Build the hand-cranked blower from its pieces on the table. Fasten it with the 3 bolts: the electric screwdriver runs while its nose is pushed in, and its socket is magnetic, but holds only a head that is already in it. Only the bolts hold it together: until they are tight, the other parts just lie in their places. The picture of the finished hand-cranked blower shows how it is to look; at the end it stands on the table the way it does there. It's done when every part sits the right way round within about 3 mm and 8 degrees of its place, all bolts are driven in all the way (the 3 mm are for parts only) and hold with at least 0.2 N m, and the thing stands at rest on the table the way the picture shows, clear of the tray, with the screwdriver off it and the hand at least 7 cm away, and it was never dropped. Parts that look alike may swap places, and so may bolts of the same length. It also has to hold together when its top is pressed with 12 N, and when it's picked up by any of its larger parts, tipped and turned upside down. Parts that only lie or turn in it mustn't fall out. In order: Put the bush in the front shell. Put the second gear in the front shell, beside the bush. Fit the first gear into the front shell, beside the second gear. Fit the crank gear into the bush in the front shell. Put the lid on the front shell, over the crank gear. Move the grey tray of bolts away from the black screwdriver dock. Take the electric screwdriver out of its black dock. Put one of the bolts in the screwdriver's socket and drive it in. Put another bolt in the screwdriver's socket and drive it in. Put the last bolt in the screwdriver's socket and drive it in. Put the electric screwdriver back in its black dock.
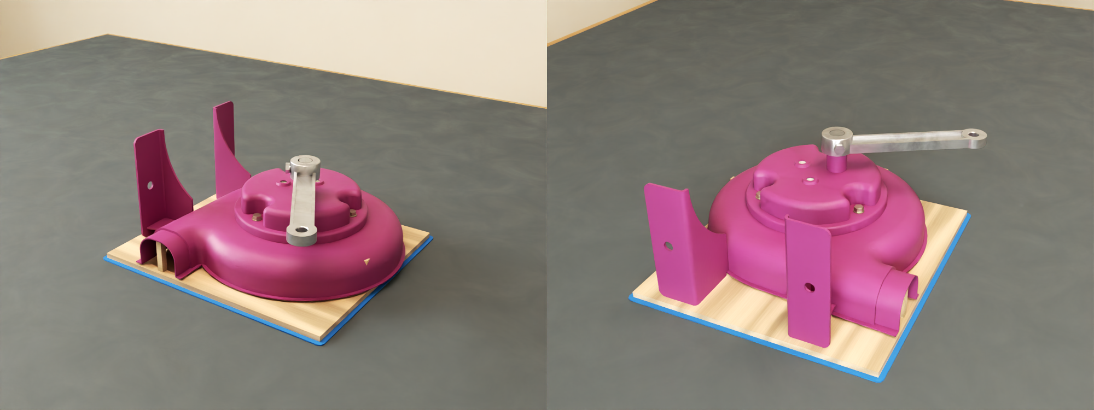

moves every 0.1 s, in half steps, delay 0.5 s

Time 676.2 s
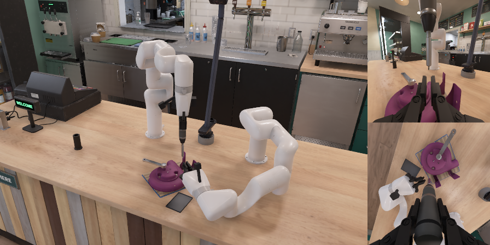C526 R498655565498600499496501600032e463606665 L502703557460476588591501542008e614690555

R436548568 L500500500536522422500
R432550572 L500500500539522416500
R441550568 L502502499538522414500
R457548548 L500498500539524416500
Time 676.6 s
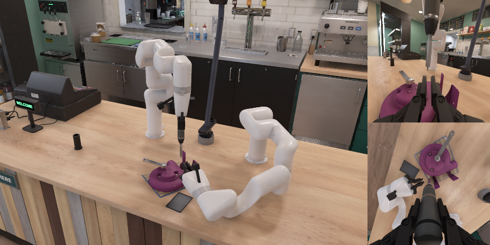C526 R494658570498600499496501600032e461603671 L502703557460476588591483537008e613687554

R476550527 L500500500539524416500
R489546508 L501500497538522414500
R499534498 L500500500537522417500e484472500
R500516496 L499500503537524417500
